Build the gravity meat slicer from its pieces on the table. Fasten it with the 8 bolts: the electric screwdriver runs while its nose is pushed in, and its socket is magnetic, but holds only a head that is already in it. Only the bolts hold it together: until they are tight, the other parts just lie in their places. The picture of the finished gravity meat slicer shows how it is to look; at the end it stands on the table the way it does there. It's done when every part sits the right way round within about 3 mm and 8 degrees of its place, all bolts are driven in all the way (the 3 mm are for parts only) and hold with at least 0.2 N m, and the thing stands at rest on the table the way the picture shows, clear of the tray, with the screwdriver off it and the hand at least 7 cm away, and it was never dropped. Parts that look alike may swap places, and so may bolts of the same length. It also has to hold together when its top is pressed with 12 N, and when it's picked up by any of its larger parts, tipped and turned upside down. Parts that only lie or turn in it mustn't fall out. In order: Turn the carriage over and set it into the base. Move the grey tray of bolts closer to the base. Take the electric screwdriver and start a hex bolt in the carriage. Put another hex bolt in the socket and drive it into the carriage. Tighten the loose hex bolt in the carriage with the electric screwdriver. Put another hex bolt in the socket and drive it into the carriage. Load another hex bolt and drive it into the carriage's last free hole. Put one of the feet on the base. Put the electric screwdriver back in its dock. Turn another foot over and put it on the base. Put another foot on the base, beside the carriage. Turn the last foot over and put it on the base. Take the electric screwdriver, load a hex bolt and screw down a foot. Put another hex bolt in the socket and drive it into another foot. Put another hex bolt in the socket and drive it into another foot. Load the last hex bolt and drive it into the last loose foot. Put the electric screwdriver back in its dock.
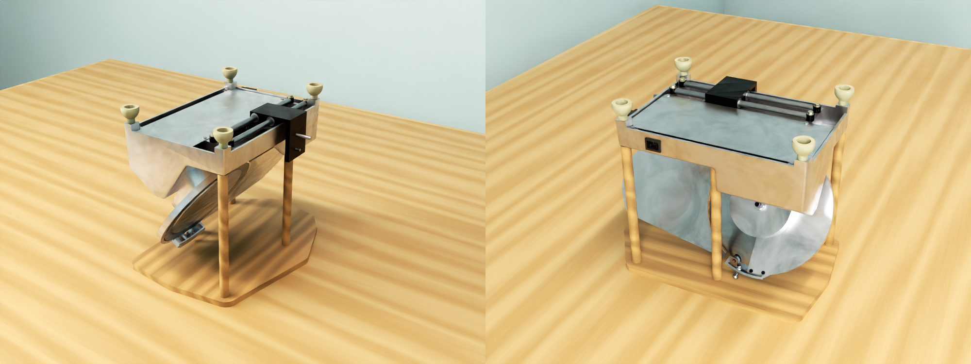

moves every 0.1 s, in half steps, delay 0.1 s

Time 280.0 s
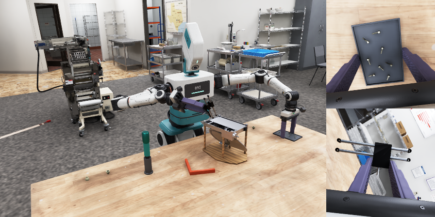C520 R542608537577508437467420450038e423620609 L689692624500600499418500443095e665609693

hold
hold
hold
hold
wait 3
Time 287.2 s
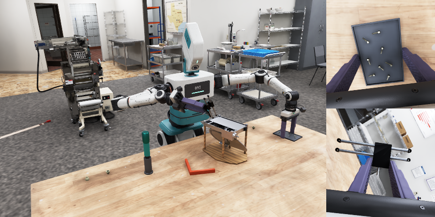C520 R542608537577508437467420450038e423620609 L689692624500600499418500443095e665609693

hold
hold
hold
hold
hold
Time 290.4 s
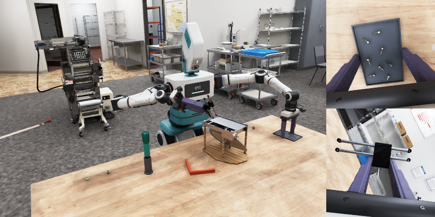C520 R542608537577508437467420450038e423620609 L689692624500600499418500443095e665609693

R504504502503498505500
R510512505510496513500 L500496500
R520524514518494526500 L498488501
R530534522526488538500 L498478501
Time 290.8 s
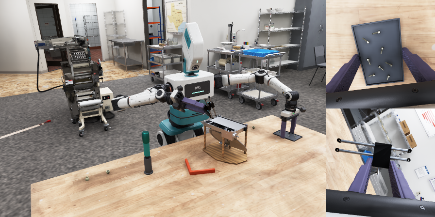C520 R543608537578511438470420448038e424620607 L689692624500600499418500443095e665609693

R537540529533482546500 L500464500
R540544534537478550500 L499450498
R538546540540474551500 L492448498500502500500
R535548542542470549500 L482454497500504500500
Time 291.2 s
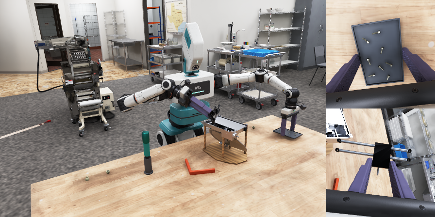C520 R550616542574547452500429430038e438616595 L689688624500600499418500443095e664607694

R534546540542470547500 L469464495500506500500
R534542540543470544500 L456472494498506501500
R531538540543470540500 L442484493498508501500
R526538538539472533500 L432494492500510500500
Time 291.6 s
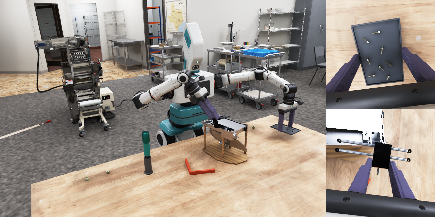C520 R558627552553585495544468416038e464608583 L682679623500600499416500446095e664604696

R518536529531478523500 L422500491501512502500
R511532519521486515500 L417500487501512502500e494490487
R506524510510494508500 L417502487501512502500
R500518504 L417504487500514500500
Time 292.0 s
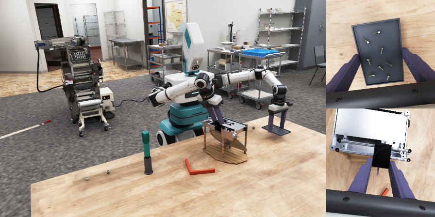C520 R563635558533591525562499421038e485606581 L666680621500600499412500453095e664602695

R498508501500500500500 L420506492500512500500
L427506495501510502500
L441510496501510502500e493496481
L455514495498508501500
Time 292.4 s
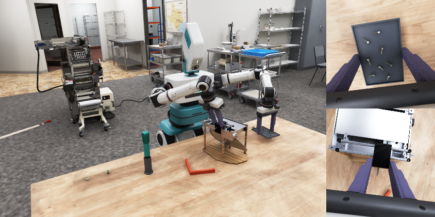C520 R563638559531591526562501422038e486607581 L649683619500600500408500461095e662602691

L466518495498506501500
L477518497
L487514498
L496510500
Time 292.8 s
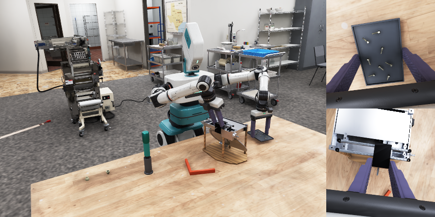C520 R563638559531591526562501422038e486607581 L642687618499600499406499466095e662602688

R498498501 L499506503
L501502502
hold
hold
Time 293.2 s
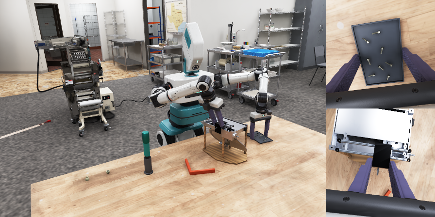C520 R563638559531591526562501422038e486607581 L641691618499600499406499466095e662604687

L500494500
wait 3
L498496501
hold
L498498501
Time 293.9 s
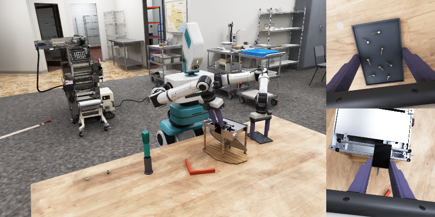C520 R563638559531591526562501422038e486607581 L641691618499600499406499466095e662604687

L499500498
L499500498
L500494500
hold
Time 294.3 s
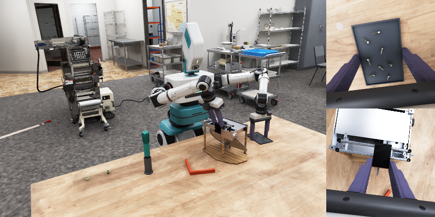C520 R563638559531591526562501422038e486607581 L641692618499600499406499466095e662604687

hold
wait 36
R501500502
R503502505 L500498500502500499516
R509506511
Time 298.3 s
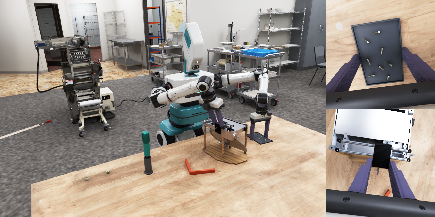C520 R563638559531591526562501422038e486607581 L641692618499600499406499466095e662604687

R514510512501498497500
R516512511
R512512512501498497500
R506512506 L499502503
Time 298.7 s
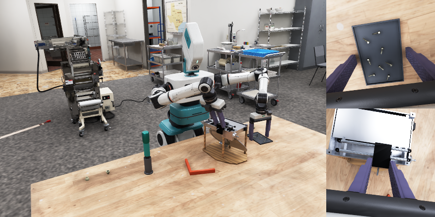C520 R566640561532591526563500423038e486608581 L641691618500600500406500466111e661604686

R503508501
hold
R500500500
hold
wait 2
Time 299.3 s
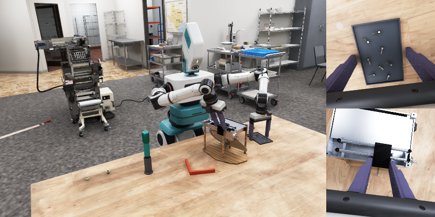C520 R567642562533591527563500423038e486610581 L641692618500600500406500466111e661604686

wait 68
R500500500
R500504500
R500508500
R500510500
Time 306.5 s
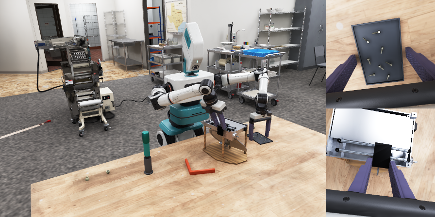C520 R567643562533591527563500423038e486610581 L641692618500600500406500466111e661604686

R500510500
R500508500
R500506500
R500506500
